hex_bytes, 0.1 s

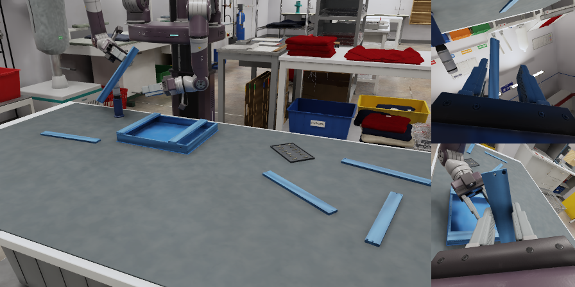R -369 252 1518, 65 28 -71, -48 -57 -67, 32. L -282 369 1453, -98 17 -8, -1 -44 -90, 50. Base. Camera 532, 0 38 92, 100 0 0

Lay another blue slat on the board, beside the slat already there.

8567F37F087F8F38A8C4F7C27D083F8EB7277A777E800800800
